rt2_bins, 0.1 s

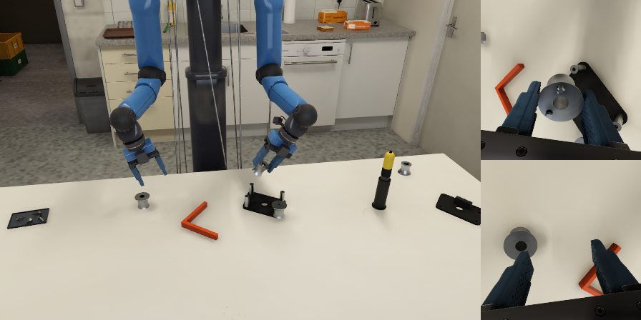R 373 -227 112, -3 30 -95, -21 93 30, 72. L 396 144 137, -13 -55 -83, -7 84 -54, 49. Base. Camera 1517 -119 802, -86 14 -49, 16 99 1

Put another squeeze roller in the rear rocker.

0 130 121 125 115 126 129 60 131 132 125 141 129 134 148 128 128 128
